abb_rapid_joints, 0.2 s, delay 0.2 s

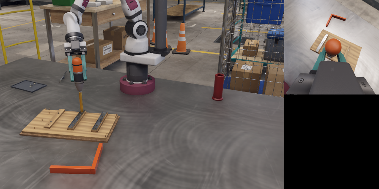R joints 35 15 132 52 49 -140, 352 -69 927, 50 39 -77, 62 -78 0, 34. Camera 1176 582 1318, -82 -39 -41, -42 91 -1
MoveAbsJ [35.4,14.6,131.9,52.3,48.8,-140.4], vmax, fine, tool0;
g_MoveTo 34.4;

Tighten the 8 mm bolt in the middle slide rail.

MoveAbsJ [35.2,15.0,132.1,53.0,48.1,-140.9], vmax, fine, tool0;
g_MoveTo 24.4;
